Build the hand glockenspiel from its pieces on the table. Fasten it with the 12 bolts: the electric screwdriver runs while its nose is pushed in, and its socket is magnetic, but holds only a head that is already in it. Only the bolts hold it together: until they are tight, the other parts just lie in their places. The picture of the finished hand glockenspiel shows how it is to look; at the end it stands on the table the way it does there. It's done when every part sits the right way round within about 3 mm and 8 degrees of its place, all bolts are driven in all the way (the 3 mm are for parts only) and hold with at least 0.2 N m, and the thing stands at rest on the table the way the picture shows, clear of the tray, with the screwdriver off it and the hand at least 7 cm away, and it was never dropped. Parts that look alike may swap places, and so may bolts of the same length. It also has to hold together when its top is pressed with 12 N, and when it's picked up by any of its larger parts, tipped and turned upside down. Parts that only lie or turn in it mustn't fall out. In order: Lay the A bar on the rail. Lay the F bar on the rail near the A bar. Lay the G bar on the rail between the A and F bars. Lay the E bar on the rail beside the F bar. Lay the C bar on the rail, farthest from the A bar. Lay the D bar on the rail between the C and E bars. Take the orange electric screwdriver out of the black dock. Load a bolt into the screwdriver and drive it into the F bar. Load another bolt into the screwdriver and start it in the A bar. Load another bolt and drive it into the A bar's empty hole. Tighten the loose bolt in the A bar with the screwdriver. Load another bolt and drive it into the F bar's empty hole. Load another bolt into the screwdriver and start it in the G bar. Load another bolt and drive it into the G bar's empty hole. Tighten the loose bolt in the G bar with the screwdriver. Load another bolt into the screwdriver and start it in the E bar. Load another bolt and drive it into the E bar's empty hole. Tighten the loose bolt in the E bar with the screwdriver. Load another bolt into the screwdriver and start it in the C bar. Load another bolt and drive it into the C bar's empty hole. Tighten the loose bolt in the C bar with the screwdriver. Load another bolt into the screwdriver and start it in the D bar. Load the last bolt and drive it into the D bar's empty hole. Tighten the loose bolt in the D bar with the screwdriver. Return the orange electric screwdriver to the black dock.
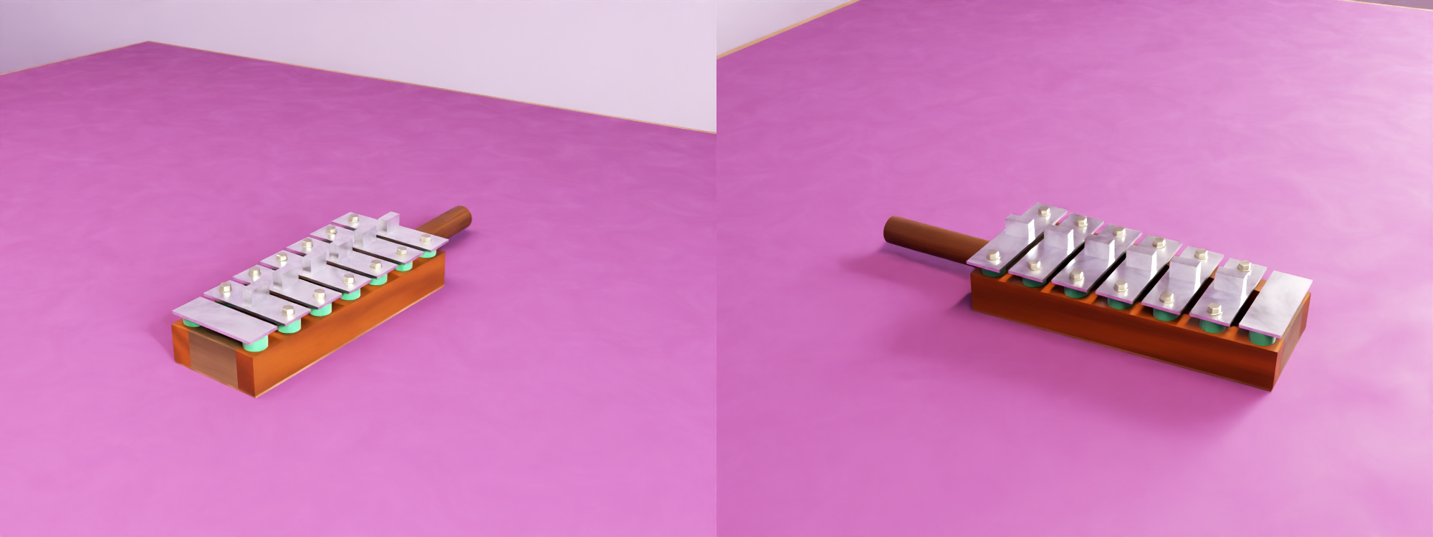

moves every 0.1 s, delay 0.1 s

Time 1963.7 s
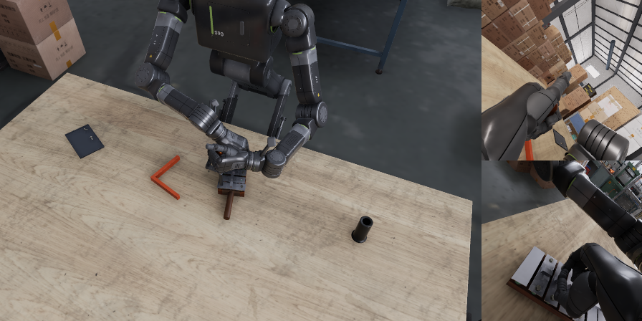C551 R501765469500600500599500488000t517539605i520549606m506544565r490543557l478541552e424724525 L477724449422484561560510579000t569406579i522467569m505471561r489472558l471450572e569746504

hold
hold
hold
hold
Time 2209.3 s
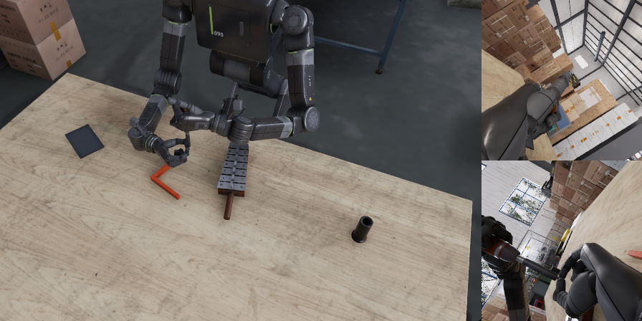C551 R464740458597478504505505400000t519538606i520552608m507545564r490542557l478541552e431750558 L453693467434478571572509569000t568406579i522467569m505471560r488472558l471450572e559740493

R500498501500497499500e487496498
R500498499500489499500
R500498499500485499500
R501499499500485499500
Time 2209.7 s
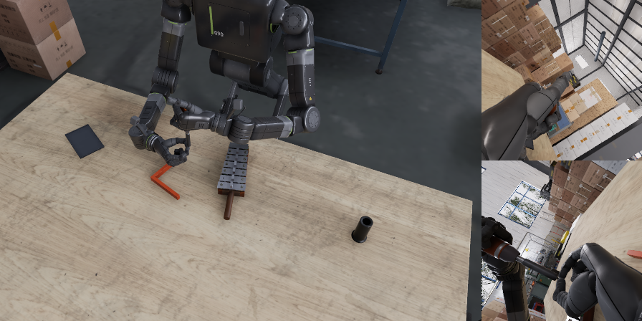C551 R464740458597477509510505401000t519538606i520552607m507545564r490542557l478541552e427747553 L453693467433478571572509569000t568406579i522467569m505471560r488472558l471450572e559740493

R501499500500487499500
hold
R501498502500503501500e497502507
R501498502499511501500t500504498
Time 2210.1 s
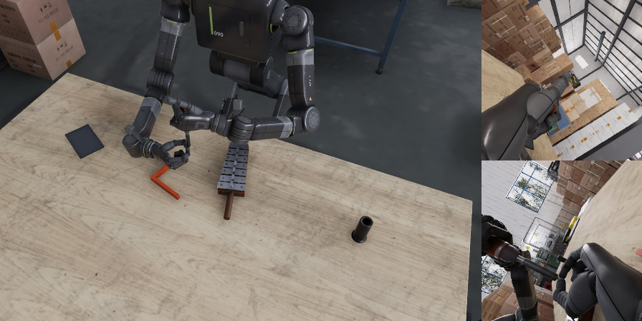C551 R464740458594476522524505403000t519538606i520552607m507545564r490542557l478541552e425744549 L453693466434478571572509569000t568406579i522467569m505471560r488472558l471450572e559740493

R500498503499513501500
R500499503500510500500
R500499501500503500500
R500499500500498500500
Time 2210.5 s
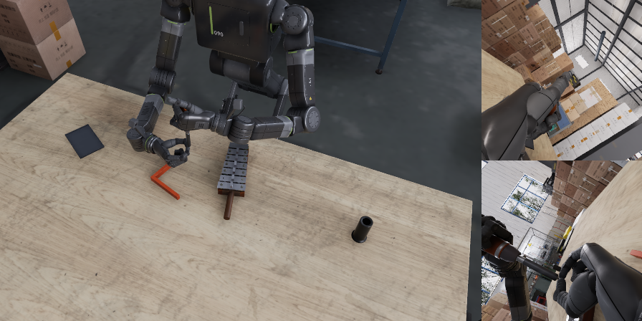C551 R464739458597477508510505401000t518538606i520552607m507545564r490542557l478541552e427748555 L453693467433478571572508569000t568406579i522467569m505471560r488472558l471450572e559740493

R500499500500497500500
R500500501
R501501501
R501503502500499500500
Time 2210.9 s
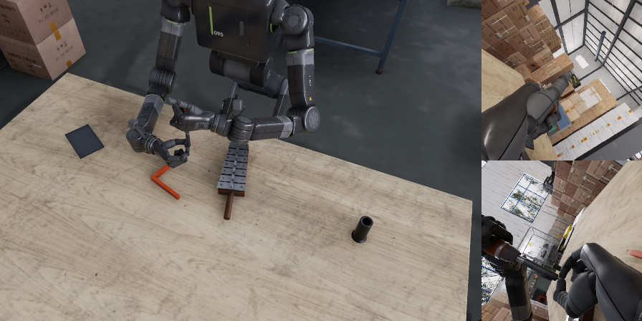C551 R464740458597477511512505401000t518538606i520552607m507545564r490542557l478541552e426747554 L453693466433478571572508569000t568406579i522467569m505471560r488472558l471450572e559740493

R500504502
R499504501
R499504501
R499503501i500497499
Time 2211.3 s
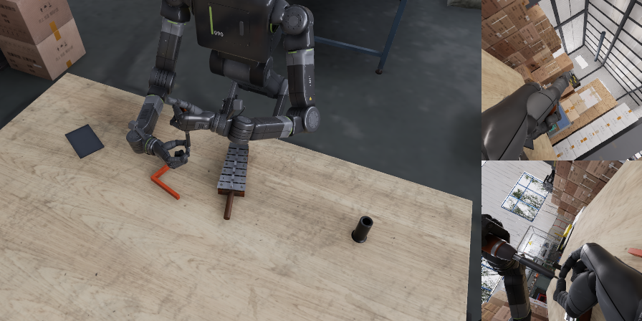C551 R464742458597477512513505401000t518540605i520550606m507545564r490542557l478541552e426747553 L453693467434478571572509569000t568406579i522467569m505471560r488472558l471450572e558740493

R500502501
Rt500503499
Ri500498499
Ri501497499
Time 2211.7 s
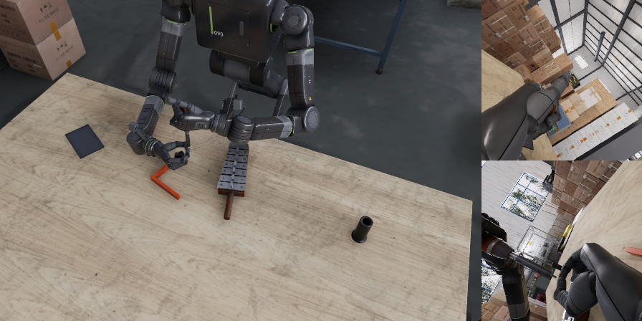C551 R464743458597477512513505401000t518540606i519550607m507544564r490542557l478541552e427747553 L453693467434478571572509569000t568406579i522467569m505471560r488472558l471450572e559740493

hold
hold
Rt500504498
hold
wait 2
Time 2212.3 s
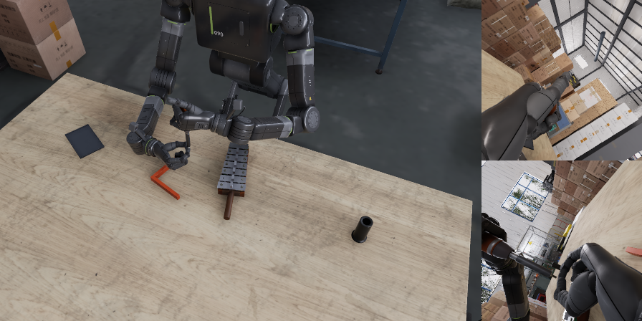C551 R464743458597477512513505401000t518540606i520550607m507544564r490542557l478541552e427747553 L453693467434478571572509569000t568406579i522467569m505471560r488472558l471450572e559740493

hold
hold
hold
hold
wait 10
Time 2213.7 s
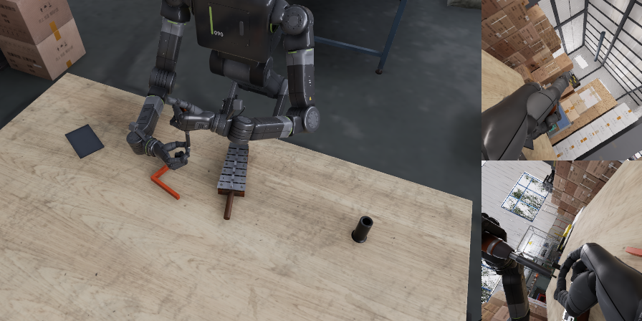C551 R464743458597477512513505401000t518540606i520550607m507544564r490542557l478541552e427747553 L453693467434478571572509569000t568406579i522467569m505471560r488472558l471450572e559740493

hold
hold
hold
hold
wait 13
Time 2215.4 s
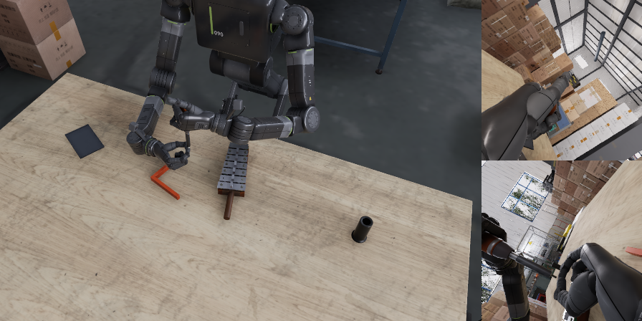C551 R464743458597477512513505401000t518540606i520550607m507544564r490542557l478541552e427747553 L453693467434478571572509569000t568406579i522467569m505471560r488472558l471450572e559740493

hold
hold
hold
hold
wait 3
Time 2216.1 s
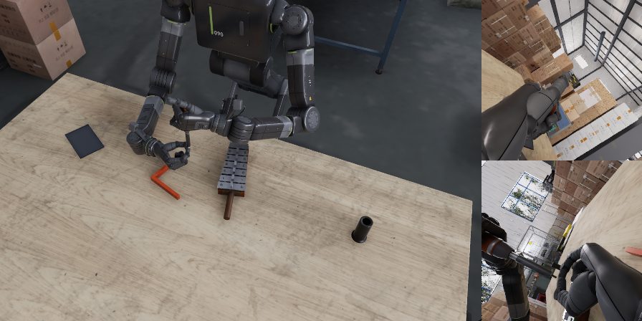C551 R464743458597477512513505401000t518540606i520550607m507544564r490542557l478541552e427747553 L453693467434478571572509569000t568406579i522467569m505471560r488472558l471450572e559740493

hold
hold
hold
hold
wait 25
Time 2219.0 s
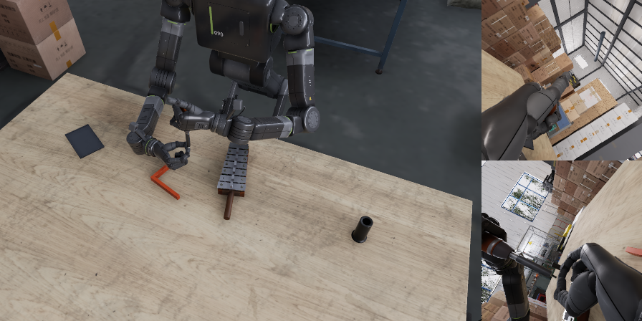C551 R464743458597477512513505401000t518540606i520550607m507544564r490542557l478541552e427747553 L453693467434478571572509569000t568406579i522467569m505471560r488472558l471450572e559740493

hold
hold
hold
hold
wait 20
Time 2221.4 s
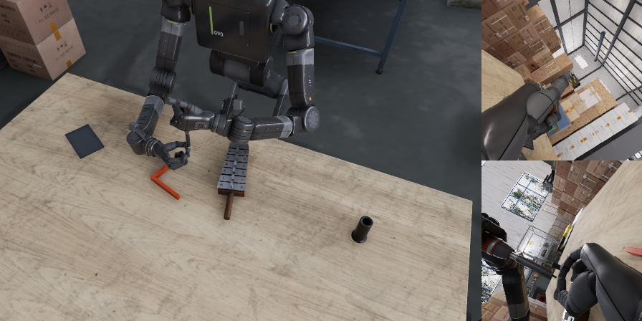C551 R464743458597477512513505401000t518540606i520550607m507544564r490542557l478541552e427747553 L453693467434478571572509569000t568406579i522467569m505471560r488472558l471450572e559740493

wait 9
R497500501 L502498501
R494502501 L505498500499499500500
R492504501500500501500 L512499497499497499500
R492505502500501503500 L520501493499494499500e521499503
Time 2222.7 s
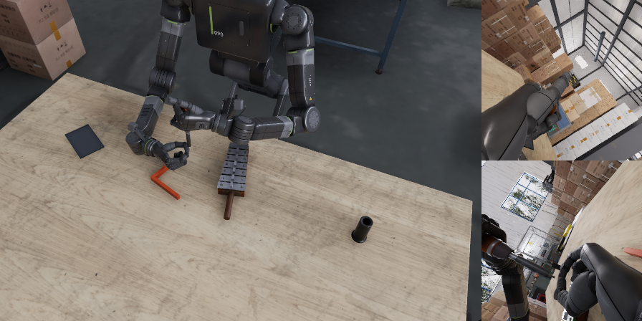C551 R462744458597477512513505401000t518540606i520550607m507544564r490542557l478541552e426746553 L455693466433478571571509570000t568406579i522467569m505471560r488472558l471450572e561740493

R497506505500502507500 L528508489498491499500
R504505509501503511500 L532517487497489498500
R512504512502505515500e485505524 L533527486497487498500
R518501513502506518500 L531534486497486498500
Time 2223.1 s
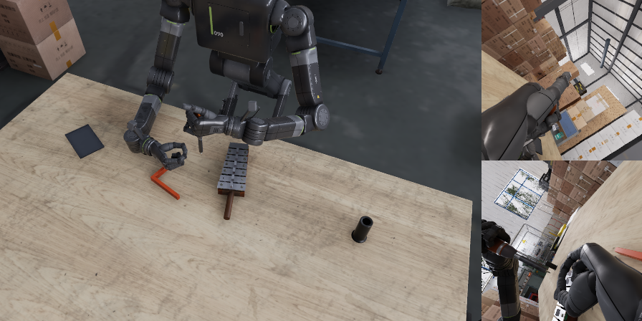C551 R462747460599488508509507401000t518540606i520550607m507544564r490542557l478541552e422748559 L466698461424481562561509579000t568406579i522467569m505471560r488472558l471450572e572742500

R521501514501506519500 L526537488498487498500
R522501515501506520500 L521535490498490498500
R522502515502506520500 L514528494499493499500
R522502515502506519500 L507520497499496500500
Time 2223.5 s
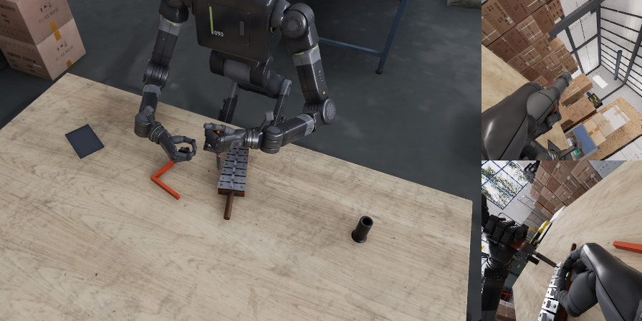C551 R472749466598519499497511401000t518540606i520550607m507544564r490542557l478541552e416748568 L476714455414485548547510588000t568406579i522467569m505471560r488472558l471450572e576747511

R522501515501506519500 L502513500
R522501514501506519500 L500508501
R524502512501506519500 L499503501499500499500
R525504511502507519500
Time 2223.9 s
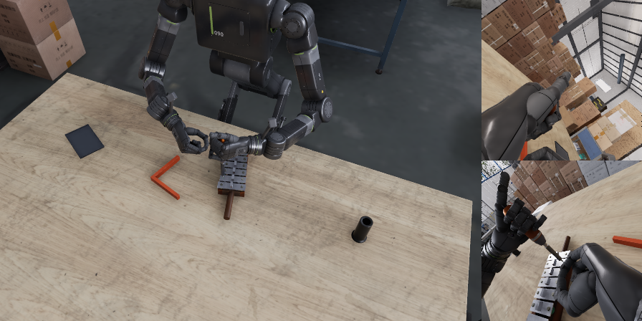C551 R480751470591541492487511401000t518540606i520550607m507544564r490542557l478541552e415749571 L477719454413484547545511588000t568406579i522467569m505471560r488472558l471450572e575748514

R526505510502507520500
R524505509502507520500
R525505509502506520500e518503486
R524506508501506520500t500504498e513499481
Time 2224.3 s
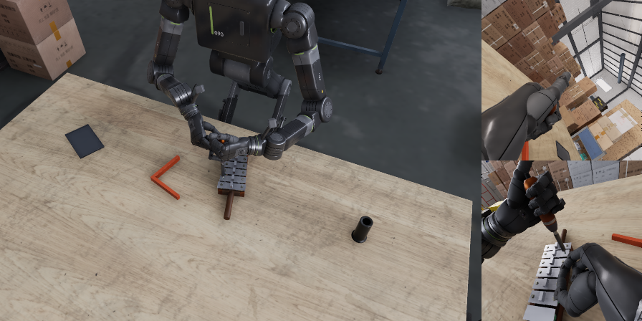C551 R490754474576564486475509404000t518540606i520550607m507544564r490542557l478541552e424752568 L477719454413485547545511588000t568406579i522467569m505471560r488472558l471450572e575748514

R524507507501506520500
R524507507501506518500
R520508505501505515500
R515509502501504512500
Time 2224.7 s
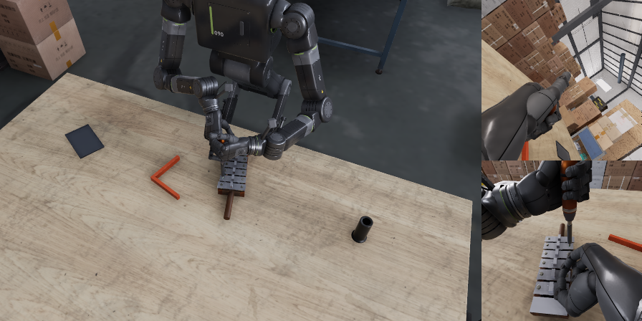C551 R499758477555581482466502406000t518540606i520550607m507544564r490542557l478541552e434752562 L477719454413485547545511588000t568406579i522467569m505471560r488472558l471450572e575748514

R509509499501502508500
R505508498
R501506499e499499498
hold
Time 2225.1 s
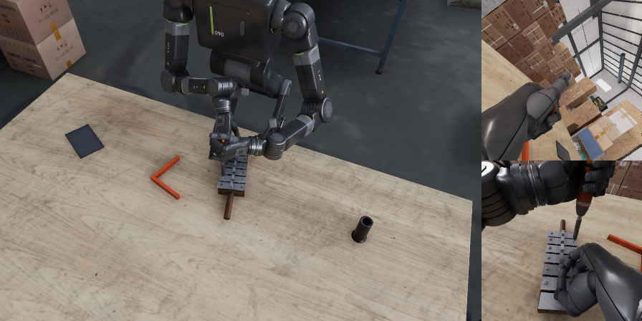C551 R502762476547586481463500407000t518540606i520550607m507544564r490542557l478541552e437752560 L477719454413485547545511588000t568406579i522467569m505471560r488472558l471450572e575748514

hold
hold
R499499500
hold
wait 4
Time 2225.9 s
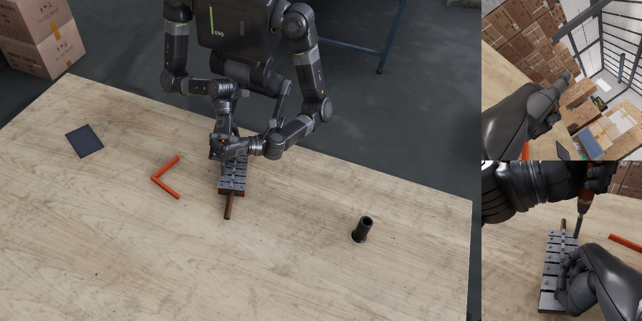C551 R502762476547586481463500407000t518540606i520550607m507544564r490542557l478541552e437752560 L477719454413485547545511588000t568406579i522467569m505471560r488472558l471450572e575748514

hold
hold
hold
hold
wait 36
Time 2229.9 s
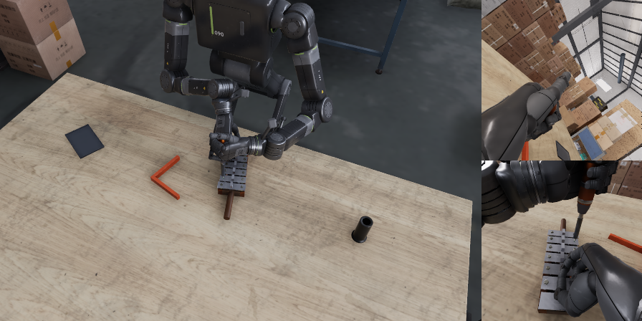C551 R502762476547586481463500407000t518540606i520550607m507544564r490542557l478541552e437752560 L477719454413485547545511588000t568406579i522467569m505471560r488472558l471450572e575748514

hold
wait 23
L499500501
L499501500
L499502500
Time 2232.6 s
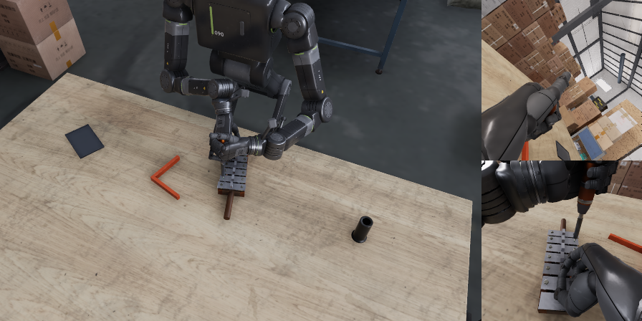C551 R502762476547586481463500407000t518540606i520550607m507544564r490542557l478541552e437752560 L477719454413485547545511588000t568406579i522467569m505471560r488472558l471450572e575748514

hold
L499500499
hold
L500499500
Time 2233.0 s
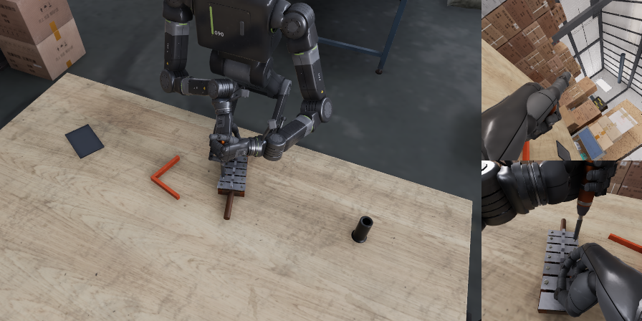C551 R502762476547586481463500407000t518540606i520550607m507544564r490542557l478541552e437752560 L477720454413485547545511588000t568406579i522467569m505471560r488472558l471450572e575748514

L500498502
L500498503
L499498503
L498499502
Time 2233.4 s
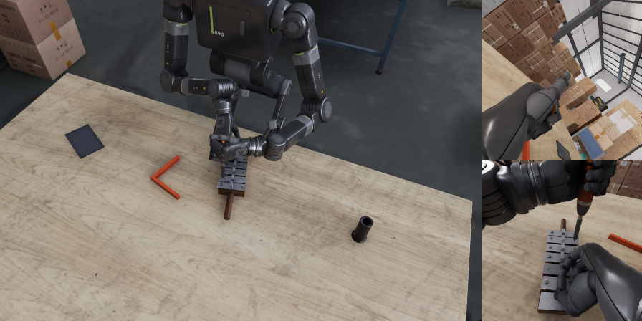C551 R502762476547586481463500407000t518540606i520550607m507544564r490542557l478541552e437752560 L477720454413485547545511588000t568406579i522467569m505471560r488472558l471450572e575748514

L497499501
L497499500
hold
L500499499
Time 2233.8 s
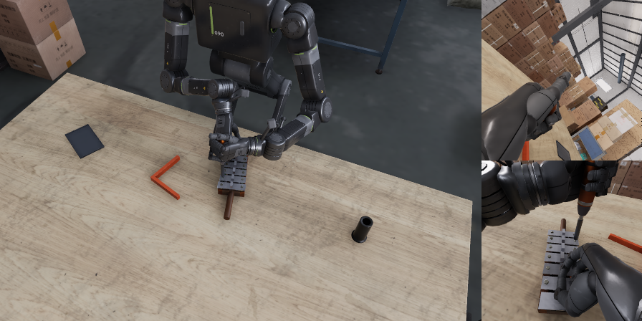C551 R502762476547586481463500407000t518540606i520550607m507544564r490542557l478541552e437752560 L476720455413485547545511588000t568406579i522467569m505471560r488472558l471450572e575748514

L500499500
L500498501500500500500
L500499502
hold
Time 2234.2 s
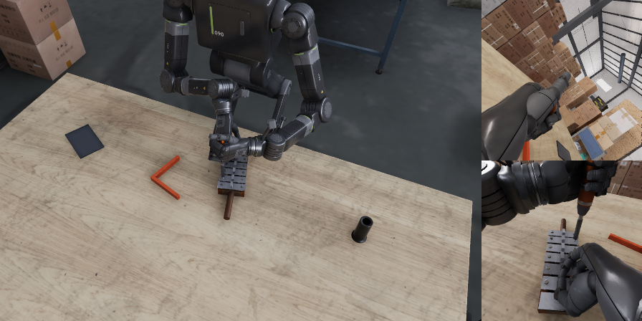C551 R502762476547586481463500407000t518540606i520550607m507544564r490542557l478541552e437752560 L476720454413485547545511588000t568406579i522467569m505471560r488472558l471450572e575749514

L499500501
hold
hold
hold
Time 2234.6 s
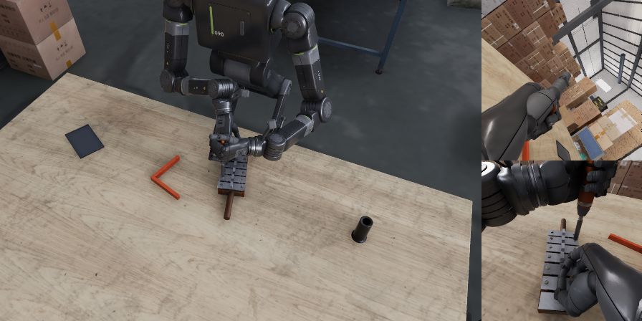C551 R502762476547586481463500407000t518540606i520550607m507544564r490542557l478541552e437752560 L477720455413485547545511588000t568406579i522467569m505471560r488472558l471450572e575749514

hold
hold
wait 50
L500500501
hold
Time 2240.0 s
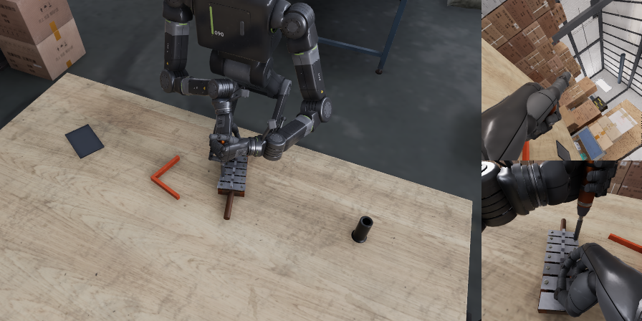C551 R502762476547586481463500407000t518540606i520550607m507544564r490542557l478541552e437752560 L477720455413485547545511588000t568406579i522467569m505471560r488472558l471450572e575749515

L500500501
L499500500
L499501500
hold
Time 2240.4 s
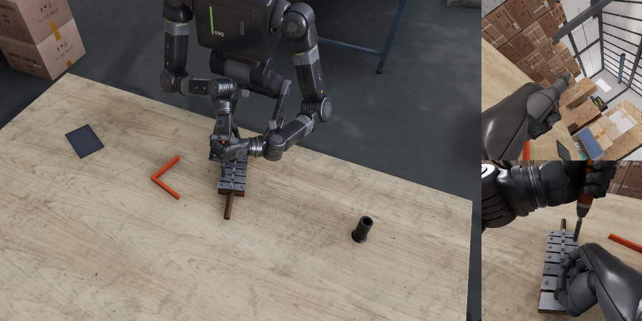C551 R502762476547586481463500407000t518540606i520550607m507544564r490542557l478541552e437752560 L477721455413485547545511588000t568406579i522467569m505471560r488472558l471450572e574749515

L500500500
L500499501
hold
L498499502
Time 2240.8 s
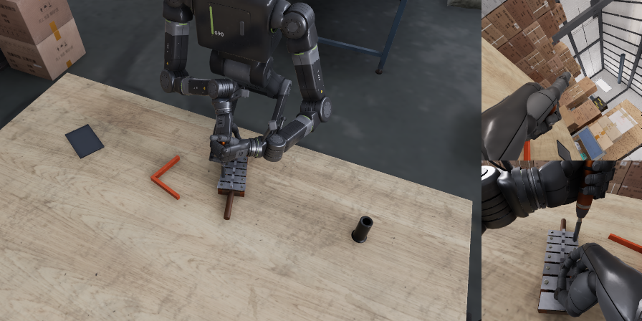C551 R502762476547586481463500407000t518540606i520550607m507544564r490542557l478541552e437752560 L477721455413485547545511588000t568406579i522467569m505471560r488472558l471450572e575749515

L497499503
hold
L498498500
L498498499
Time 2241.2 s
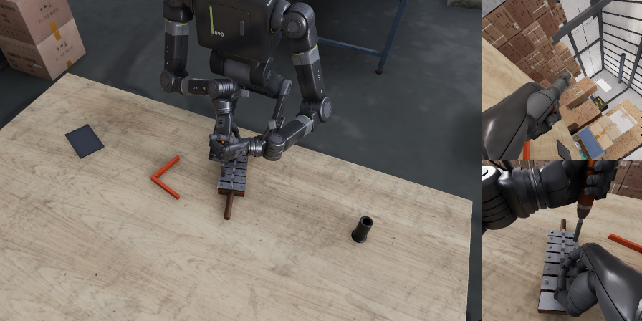C551 R502762476547586481463500407000t518540606i520550607m507544564r490542557l478541552e437752560 L476721455413485546545511588000t568406579i522467569m505471560r488472558l471450572e575749515

L499499499
hold
L500499500
L500499501
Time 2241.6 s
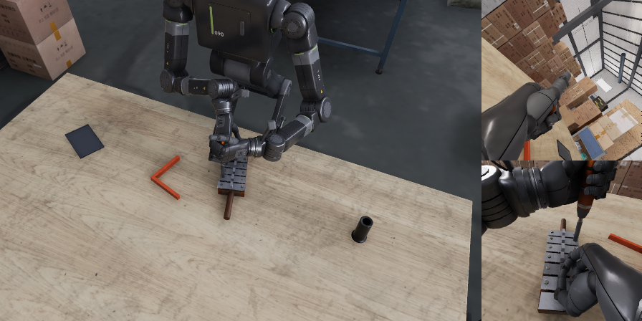C551 R502762476547586481463500407000t518540606i520550607m507544564r490542557l478541552e437752560 L476721455413485547545511588000t568406579i522467569m505471560r488472558l471450572e574749515

hold
hold
L499500501
hold
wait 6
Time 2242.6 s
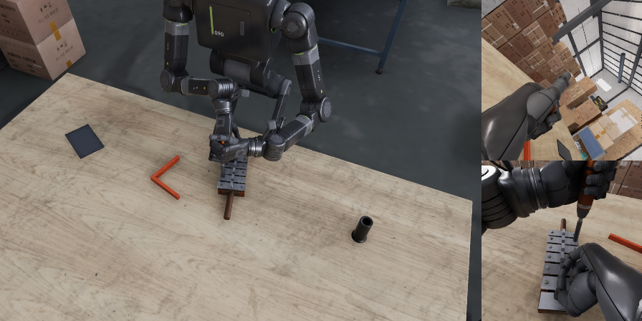C551 R502762476547586481463500407000t518540606i520550607m507544564r490542557l478541552e437752560 L477721455413485547545511588000t568406579i522467569m505471560r488472558l471450572e574749515

hold
hold
hold
hold
hold
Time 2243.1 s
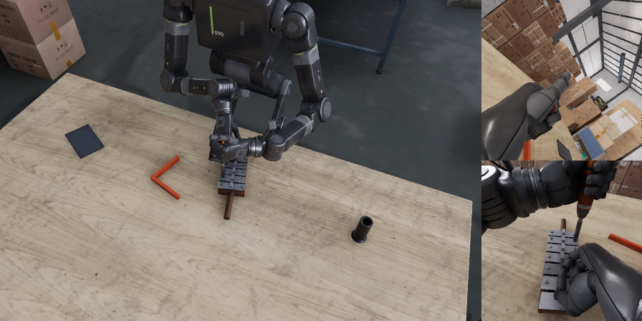C551 R502762476547586481463500407000t518540606i520550607m507544564r490542557l478541552e437752560 L477721455413485547545511588000t568406579i522467569m505471560r488472558l471450572e574749515

hold
hold
L499500500
hold
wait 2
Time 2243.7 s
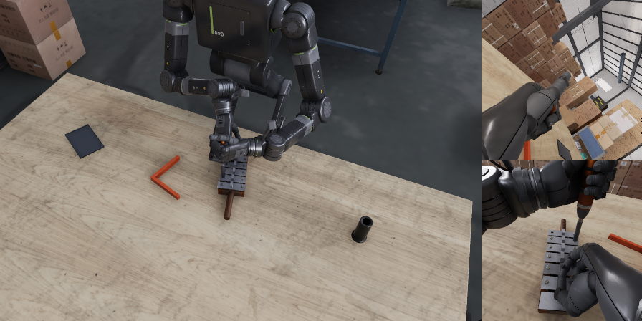C551 R502762476547586481463500407000t518540606i520550607m507544564r490542557l478541552e437752560 L476721455413485547545511588000t568406579i522467569m505471560r488472558l471450572e574749515

hold
hold
hold
hold
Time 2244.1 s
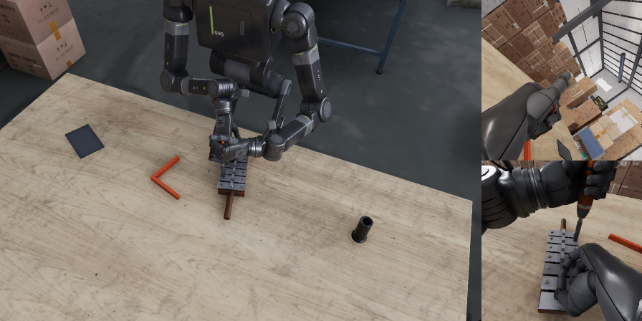C551 R502762476547586481463500407000t518540606i520550607m507544564r490542557l478541552e437752560 L476721455413485547545511588000t568406579i522467569m505471560r488472558l471450572e574749515

hold
hold
hold
hold
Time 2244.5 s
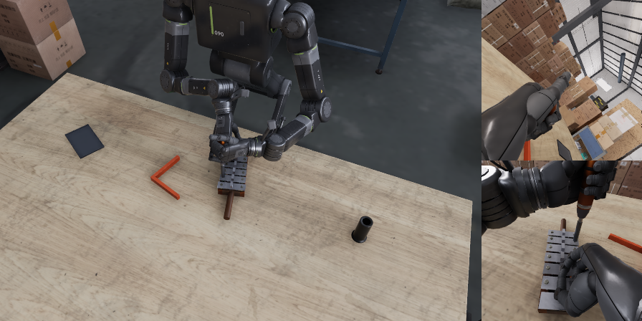C551 R502762476547586481463500407000t518540606i520550607m507544564r490542557l478541552e437752560 L476721455413485547545511588000t568406579i522467569m505471560r488472558l471450572e574749515

hold
hold
hold
hold
